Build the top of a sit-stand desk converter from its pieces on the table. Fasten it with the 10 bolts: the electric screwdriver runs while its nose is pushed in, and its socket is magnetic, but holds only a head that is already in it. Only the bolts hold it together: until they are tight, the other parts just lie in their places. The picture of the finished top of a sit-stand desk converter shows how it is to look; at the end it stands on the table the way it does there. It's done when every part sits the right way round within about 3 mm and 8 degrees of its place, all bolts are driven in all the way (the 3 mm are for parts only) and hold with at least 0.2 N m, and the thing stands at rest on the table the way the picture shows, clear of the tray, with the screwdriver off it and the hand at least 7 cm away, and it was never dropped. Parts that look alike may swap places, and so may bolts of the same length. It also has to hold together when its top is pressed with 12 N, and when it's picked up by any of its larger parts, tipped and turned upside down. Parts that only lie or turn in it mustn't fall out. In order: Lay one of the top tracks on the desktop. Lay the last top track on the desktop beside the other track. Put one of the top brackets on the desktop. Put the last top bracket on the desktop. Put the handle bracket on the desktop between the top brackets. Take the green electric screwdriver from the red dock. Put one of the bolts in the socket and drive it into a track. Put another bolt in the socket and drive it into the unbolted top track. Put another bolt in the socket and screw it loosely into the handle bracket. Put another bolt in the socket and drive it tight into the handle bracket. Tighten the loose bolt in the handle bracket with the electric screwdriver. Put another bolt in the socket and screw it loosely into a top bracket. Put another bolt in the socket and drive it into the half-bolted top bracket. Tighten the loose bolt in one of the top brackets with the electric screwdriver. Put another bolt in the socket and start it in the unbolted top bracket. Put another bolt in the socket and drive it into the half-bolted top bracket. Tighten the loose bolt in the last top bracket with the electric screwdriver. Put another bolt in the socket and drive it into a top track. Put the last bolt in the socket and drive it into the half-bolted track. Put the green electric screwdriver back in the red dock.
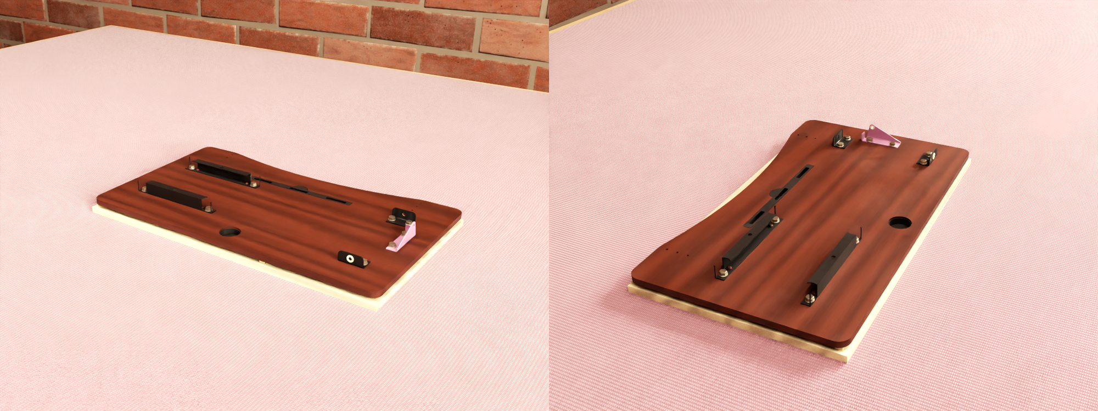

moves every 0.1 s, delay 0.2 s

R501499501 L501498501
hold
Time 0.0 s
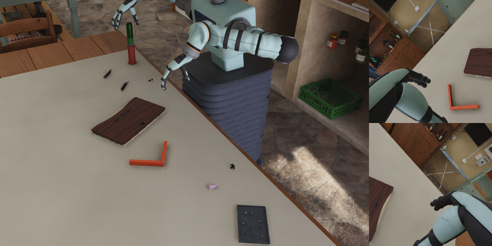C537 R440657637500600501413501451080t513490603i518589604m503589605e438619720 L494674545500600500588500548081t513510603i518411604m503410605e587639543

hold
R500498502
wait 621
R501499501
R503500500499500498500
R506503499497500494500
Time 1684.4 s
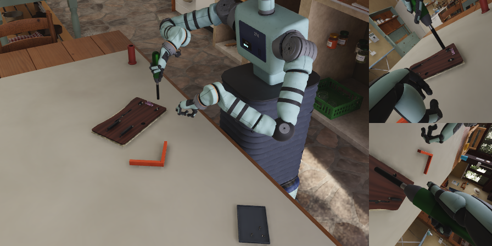C537 R462692602412547500510518402000t557579566i517528570m504521556e482682693 L504730571490597522597514482004t515473591i515448592m505464562e595713529

R506481488499499500500 L516498482496518502500
R507482488499498499500 L516499483496517501500
R507482488 L516499483496518501500
R507482487500499500500 L516499482496518501500
R507484487 L517499482496518501500
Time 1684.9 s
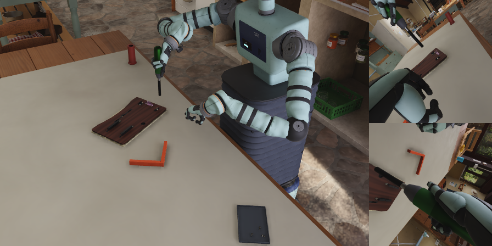C537 R465683595412547497512517402000t557579566i517528570m504521556e480678685 L512730561492598517585516450004t515473591i515448592m505464562e603705520

R507485488500498500500 L517499483495518501500
R506485490 L516498483496518501500
R506486492 L516498482496518501500
R505488493500499500500 L516498482496518500500
R505489493 L516498483496518500500
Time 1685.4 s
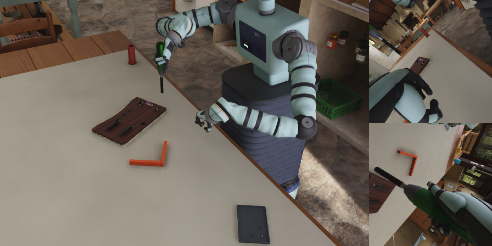C537 R468675588412547496514518403000t557579566i517528569m504521556e479673676 L521730550494599512562513422004t515473591i515448592m505464562e607699515

R505490494 L515498483496518500500e498494497
R504491496499499499500 L515499483496517500500
R503492497 L515498484496517499500
R502493498 L515498485496517499500
R502495499 L515498484497517499500
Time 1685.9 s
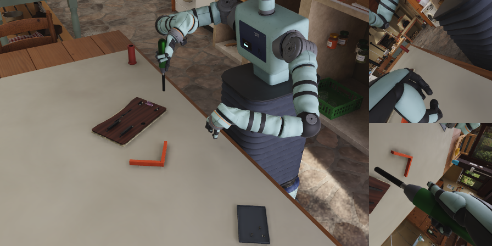C537 R470670584412547494516518403000t557579566i517528569m504521556e479670671 L530730540495600507532508406004t515473591i515448592m505464562e609694512

L515498484497518499500
R502497501 L516498484496518499500
L515498484496517498500
R501497501 L514498486497515498500
L512498488497513499500
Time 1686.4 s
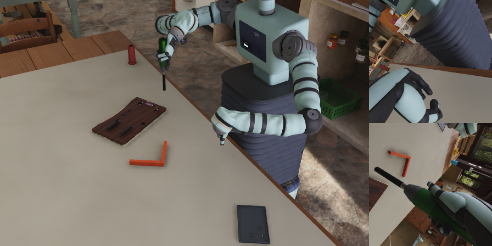C537 R471669583412547494516517403000t557579566i517528569m504521556e479669670 L538730530497600501498501400004t515473591i515448592m505464562e608688509

L509498491498509499500
L506498495499506499500
hold
L501498501
hold
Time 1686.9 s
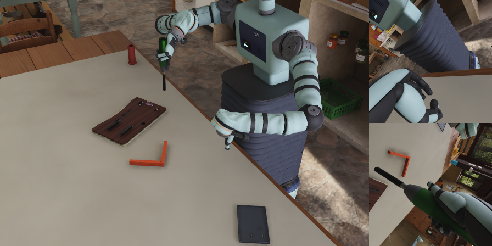C537 R471669582412547494516517403000t557579566i517528569m504521556e479669669 L544730523499600498477498403004t515473591i515448592m505464562e608684508

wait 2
B501504500
B503512500
B506522500
R503498496501500500500 B509531500
B511540501
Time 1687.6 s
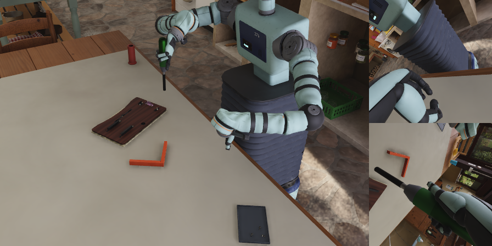C537 R471669581412547494516517403000t557579566i517528569m504521556e480669667 L544730522500600497477497403004t515473591i515448592m505464562e608684505

B513547501
B515553500
B517558500
B518562501
B518564501
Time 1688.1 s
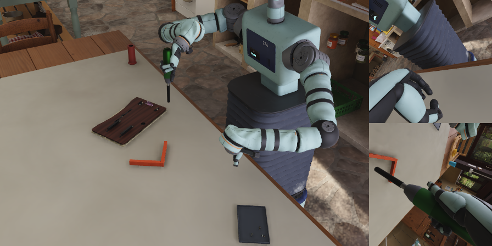C537 R477669557412547494516518403000t557579566i517528569m504521556e485669643 L550730498499600498477498403004t515473591i515448592m505464562e614684482

B517564501
B517562501
B517559501
B516555500
B513549500
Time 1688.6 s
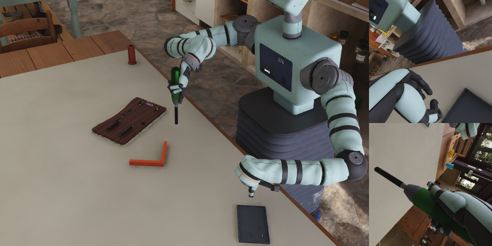C537 R485669520412547494516518403000t557579566i517528569m504521556e493669608 L559730462499600498477498403004t515473591i515448592m505464562e623684447

B511541501
B509533501
B507524500
B504514500
hold
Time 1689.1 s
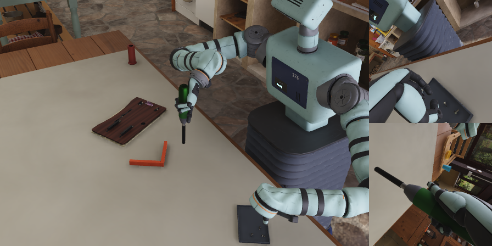C537 R492669494412547494517518403000t557579566i517528569m504521556e499669582 L565730436499600498477498403004t515473591i515448592m505464562e629684421

hold
hold
hold
hold
hold
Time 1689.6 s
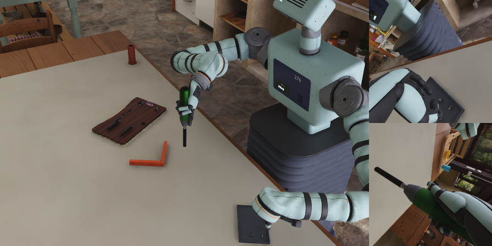C537 R492668492412547493517517403000t557579566i517528569m504521556e500669579 L566730433499600498477498403004t515473591i515448592m505464562e630684417

hold
hold
hold
R501498502
hold
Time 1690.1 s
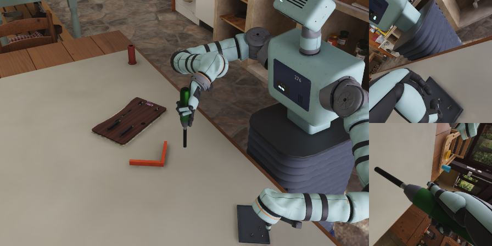C537 R492669491412547493517518403000t557579566i517528569m504521556e500669578 L566730433499600498477498403004t515473591i515448592m505464562e630684418

hold
L499502502
L498506503
L496511504
L495514504500501500500
L496513503
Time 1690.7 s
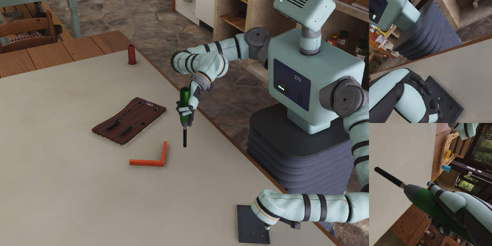C537 R492669492412547493517518403000t557579566i517528569m504521556e500669578 L565732433499600498477498403004t515473591i515448592m505464562e629685418

L497510503499501501500
L498505503
hold
hold
hold
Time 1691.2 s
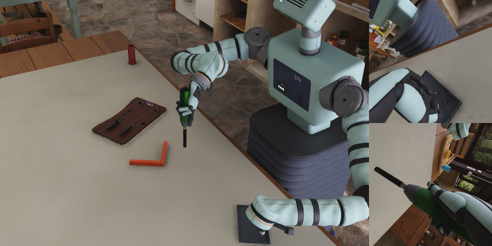C537 R492669492412547493517518403000t557579566i517528569m504521556e500669578 L563739434499600498476498403004t515473591i515448592m505464562e626690420

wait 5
L501499501
L502501501500499500500
L503504501500498500500
L503508500500498500500
L503510500500497500500
L504511501
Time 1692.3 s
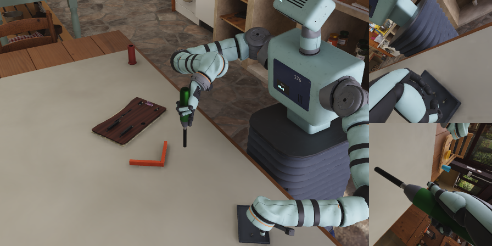C537 R492669492412547493517518403000t557579566i517528569m504521556e500669578 L563740434499600498477498403004t515473591i515448592m505464562e627691420

L504511501500498500500
L502508501
L501505501
L501502501
L501500501
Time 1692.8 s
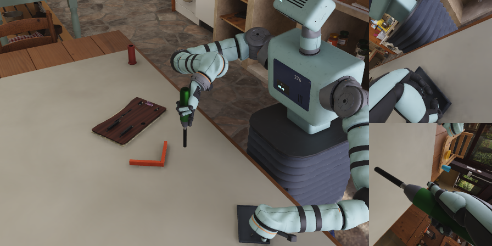C537 R492669492412547493517518403000t557579566i517528569m504521556e500669578 L565747434499600498481498402004t515473591i515448592m505464562e629694422

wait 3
L500498501
hold
L500499501
L500500501499500500500
hold
L501499501
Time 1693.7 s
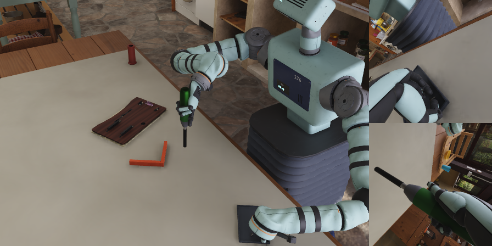C537 R492669492412547493517518403000t557579566i517528569m504521556e500669578 L564748434499600498481498402004t515473591i515448592m505464562e628695423

L501499501
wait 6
Lt500501500
L501500502
L501500502500500501500
hold
hold
L500499501
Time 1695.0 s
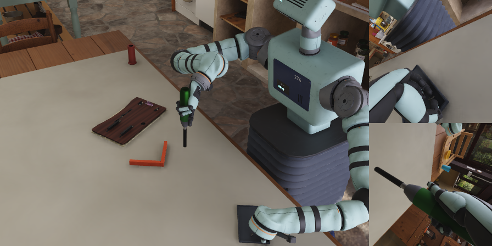C537 R492669492412547493517518403000t557579566i517528569m504521556e500669578 L564748434499600497481497402004t514473590i515449591m505464562e629695423

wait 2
Le497492496
Lt500496500i500504500
hold
Lt500496500i500504500
Lt500497500i500504500
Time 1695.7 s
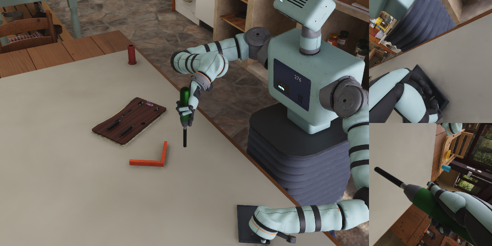C537 R492669492412547493517518403000t557579566i517528569m504521556e500669578 L564748434499600497481497402003t515473590i515449591m505464562e628693422

Lt500497500i500504500
Lt500497500i500504500
Lt500497500i500504500
L501499501t500496500i500501500
Lt500499499
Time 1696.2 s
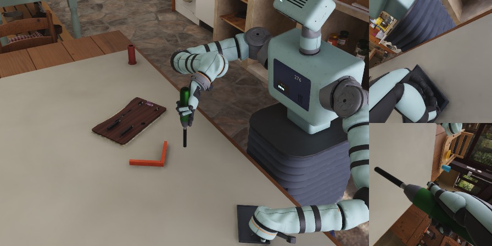C537 R492669492412547493517518403000t557579566i517528569m504521556e500669578 L564748434499600498481497402000t515467590i516455591m505464562e628693422

Lm500500498e497497499
L501496501t500500499
L501494501500500500500m500500498
L501495501
hold
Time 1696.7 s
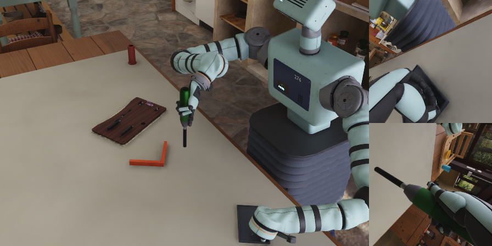C537 R492669492412547493517518403000t557579566i517528569m504521556e500669579 L564748434499600498481497402000t515467590i516455592m505464561e628692421

Li500501499
L500498501
hold
hold
hold
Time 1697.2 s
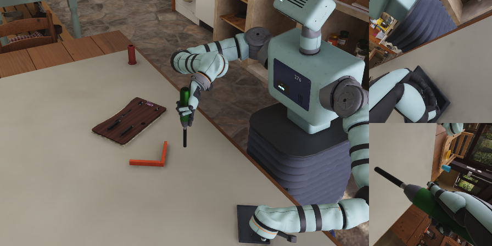C537 R492669492412547493517518403000t557579566i517528569m504521556e500669579 L564747434499600498481497402000t515467590i516455591m505464560e628691421

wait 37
L501496502
L500493502500500501500
R502497501 L499491503500499502500
R503497501 L499489504499499503500
L498487505498498503500
R502498502500499500500 L497486507499498504500
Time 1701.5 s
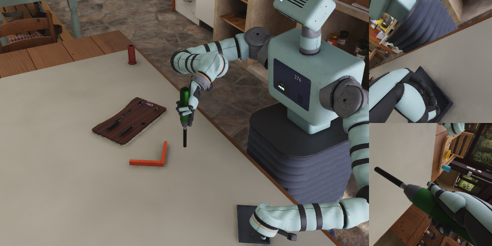C537 R492669491412547493517518403000t557579566i517528569m504521556e500669578 L564745435497600498482497402000t515467590i516455591m505464560e629690420

R503498502 L496487508499498506500
L495487509498497507500
R503497502500499499500 L496488510498497506500
R503497502 L496489509498497506500
L495490509498497507500
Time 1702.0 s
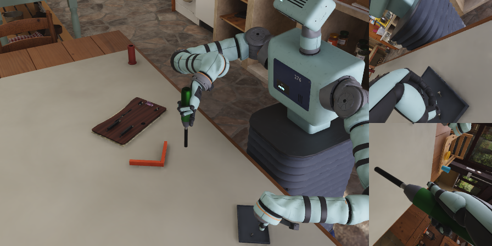C537 R493669491412547493517518403000t557579566i517528569m504521556e500669578 L562739438488599494486492401000t515467590i516455591m505464560e633689420

R503498501 L495491510498498507500
R504498501500499500500 L495492510498498506500
L495493510499497506500
R503498502 L495492510499497507500
R504498501499499499500 L495492509498498507500
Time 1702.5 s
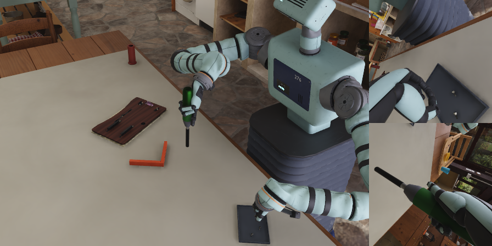C537 R494668491412547491519518403000t557579566i517528569m504521556e500669578 L558734442477597489493487401000t515467590i516455591m505464560e636689420

R504497501 L495494509498498506500
R504497501500499500500 L495495509499498506500
R504498501 L495495509499498506500
R504498501500499499500 L495495509499497506500
R504497500500499499500 L495495510499497506500
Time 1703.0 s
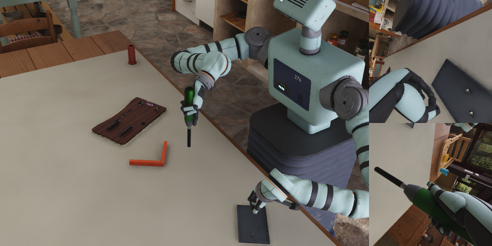C537 R496668491412547490520517404000t557579566i517528569m504521556e500669578 L555731447466593485499484401000t515467590i516455591m505464560e638692421

R504498500 L495496510499498506500
R505498500500499500500 L496497509499498506500
R505498500 L496497509498498506500
R505498500500499499500 L495496509499498506500
R504498500500499499500 L495497509499498506500e498512506
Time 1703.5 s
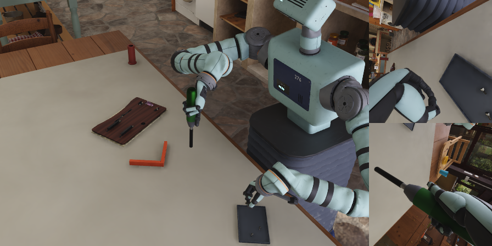C537 R498668491412547488522518404000t557579566i517528569m504521556e500669577 L552730451457588481506482402000t515467590i516456591m505464560e639695423

R504498499 L495497509499498505500
R505498499500499500500 L495497509499499505500
R505498499 L495497509499499506500
R505498500500499499500 L495497510499498506500
R505498500 L495497510499498506500
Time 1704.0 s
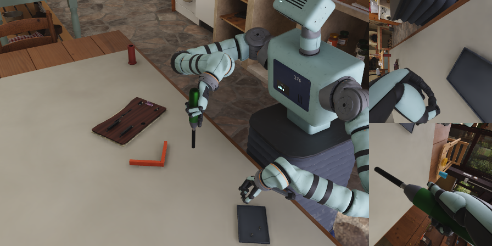C537 R499669489413547487524518404000t557579566i517528569m504521556e500669576 L548729455449583478511481402000t515467590i516456591m505464560e639700426

R504498500500499500500 L495497510499498506500
R504498499 L495497509499498506500
R504499499499499499500 L495497509500499506500
R505499499 L495498509500499506500
R505498499 L495498509499498506500
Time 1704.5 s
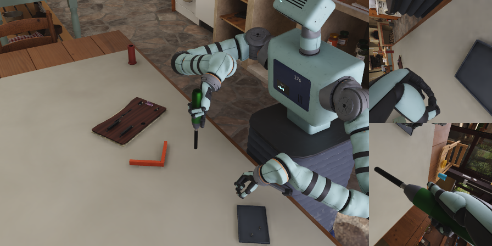C537 R502669488413547486525518405000t557579566i517528569m504521556e501669575 L545728460441576474517481403000t515467590i516456591m505464560e639706429

R504498499500499500500 L495497509499498506500
R504498499 L495497510499498506500e498512513
R504498499 L495498510499498506500
R504498499 L495498510500499506500
R504499499500499499500 L495497510500499506500
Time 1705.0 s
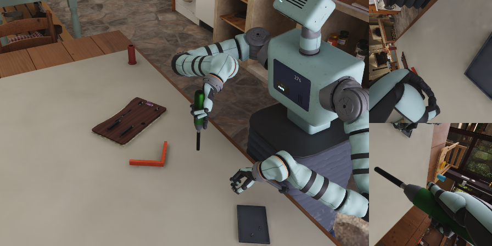C537 R503669487413547484527517405000t557579566i517528569m504521556e501669573 L541727464433569472522482404000t515467590i516456591m505464560e639711435

R504498498 L495497510499498506500
R503498499 L495498510499498506500
R503498499 L495497510499499507500
R503498499 L495497510500499507500
R503498499 L494497510500499507500
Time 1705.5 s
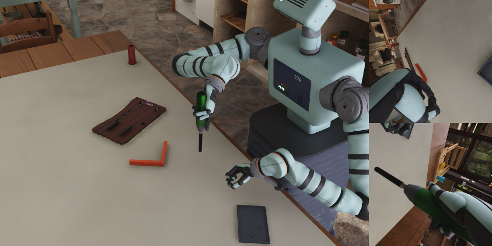C537 R505669485414548484527517405000t557579566i517528569m504521556e502669572 L538727469427561469527484405000t515467590i516456591m505464560e639717441

R503498499 L494497510499499507500e498512517
R502498499 L494497510500498507500
R502498499 L494498510500498507500
R503498499 L494497511499499507500i500501500
L494497511500499507500
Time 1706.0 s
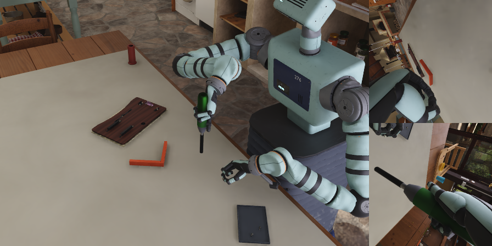C537 R506670484414548483527517405000t557579566i517528569m504521556e502669570 L534726474421551467531487406000t515467590i516456591m505464560e639724450

R502498500 L494497511500499507500
R502498499 L494497511500499507500
L494497510500499507500
R502498500 L494497510499499508500
R502498500 L493497511499499508500
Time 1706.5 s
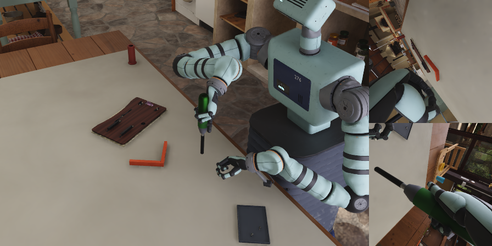C537 R506670483414547483527517405000t557579566i517528569m504521556e502669569 L529725479415540465535492407000t515467590i516456591m505464560e639728458

R502498500 L493496511500499508500
L493495511500499508500
R502498500 L493496511500499508500
L493496511500499508500
L492495511500500508500
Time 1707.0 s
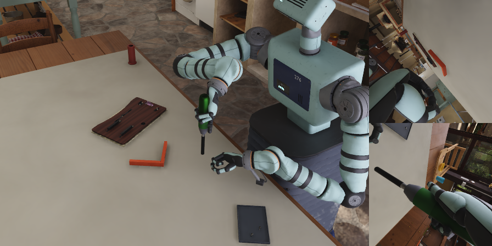C537 R507670482414548483527517405000t557579566i517528569m504521556e502669569 L525723485411527463538497408000t515466590i516456591m505464560e639731466

R502498501 L491494510500500508500
L490493509500499508500
L489493508500499507500
L489493506500500505500
L491493504500500504500
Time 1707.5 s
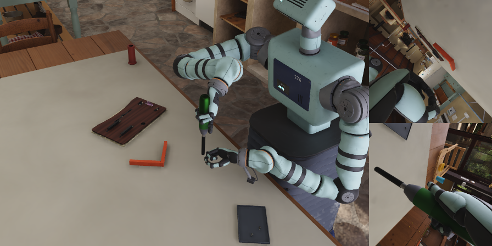C537 R507670482414548483528517405000t557579566i517528569m504521556e503669568 L519720490409513461539503408000t515466590i516456591m505464560e636733472

R501498500 L493494502500500503500
L495495500
L498497500
L500498500
L500498500
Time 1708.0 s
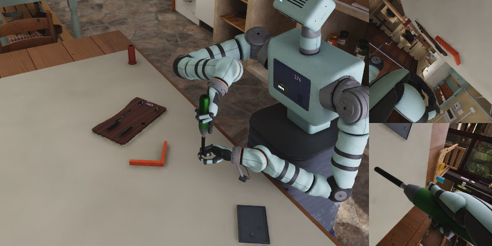C537 R507670482414548483527517405000t557579566i517528569m504521556e503669568 L514718491408507461539505408000t515466590i516456591m505464560e631733473

hold
L501498501
Le500501503
hold
hold
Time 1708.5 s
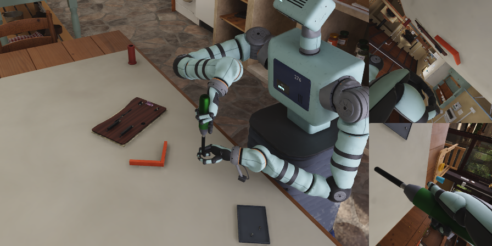C537 R507670482414548483528517405000t557579566i517528569m504521556e503669568 L514718491408507461539505408000t515466590i516456591m505464560e631733473

hold
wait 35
R501499503500498500500
R500500505500497500500
R499501507501495500500
R499503508501494500500
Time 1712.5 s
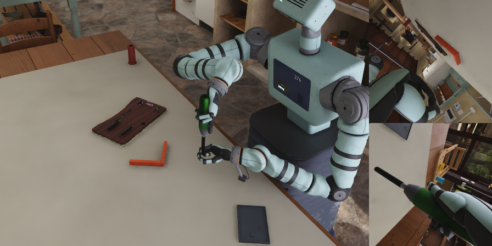C537 R507670482414547482529517406000t557579566i517528569m504521556e502669569 L514717491408507461539505408000t515466590i516456591m505464560e631733474

R498504509500494499500
R498504509500494499500
R498504508500494500500
R499503506500495500500
R500503504501497500500
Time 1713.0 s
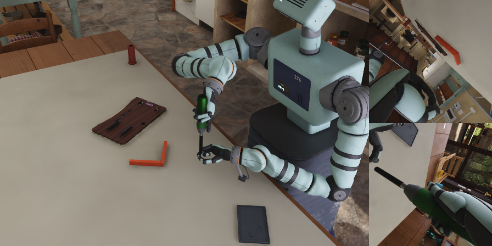C537 R506673486416548474539518409000t557579566i517528569m504521556e501672577 L514717491408507461539505408000t515466590i516456591m505464560e631733474

R501501502
hold
hold
hold
hold
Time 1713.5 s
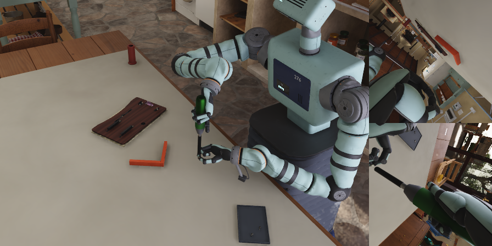C537 R505675488417547470543518412000t557579566i517528569m504521556e501674581 L514717491408507461539505408000t515466590i516456591m505464560e631733474

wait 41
R501499500500499499500
R501501500500498499500
R502503500500497500500
R502503499500497500500
R501503499500497500500
R501503500500497500500
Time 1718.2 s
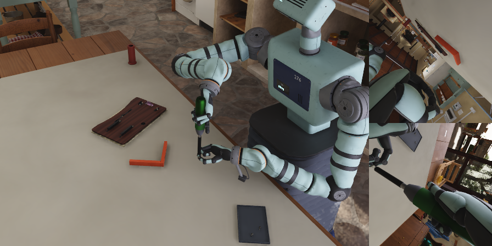C537 R505676487418547467545518413000t557579566i517528569m504521556e501675582 L514717491408507461539505408000t515466590i516456591m505464560e631733474

R502502500500498499500
R502501500
hold
R501499501
hold
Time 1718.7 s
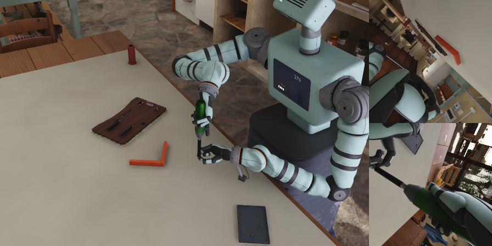C537 R505679487420548464549518415000t557579566i517528569m504521556e501677583 L514717491408507461539505408000t515466590i516456591m505464560e631733474

R502498501
hold
R503498501
hold
R502499501500499500500
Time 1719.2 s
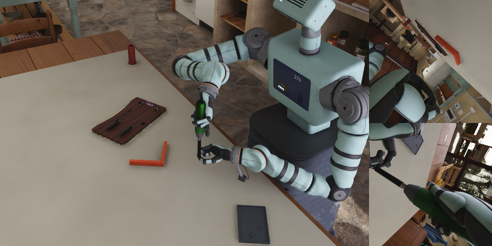C537 R505679487420548464549518415000t557579566i517528569m504521556e501677583 L514717491408507461539505408000t515466590i516456591m505464560e631733474

R502499500500498500500
R502498500500497500500
R502498500500495500500
R503498499500493499500
R502498499500493499500
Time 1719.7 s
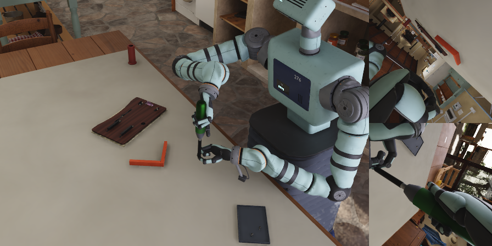C537 R506679487420547462551518416000t557579566i517528569m504521556e501678584 L514717491408507461539505408000t515466590i516456591m505464560e631733474

R502499499500493500500
R502499499500493500500
R502499499501493499500
R502498499501493499500
R502498500500494500500
